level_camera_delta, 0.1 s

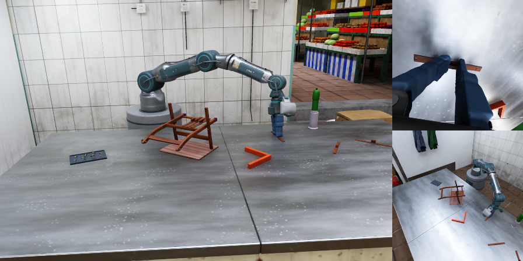R 384 519 1439, 3 98 -20, 14 -21 -97, 17. Base. Camera 534, -1 32 95, 100 3 0

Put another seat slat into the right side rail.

R500497499500499501495
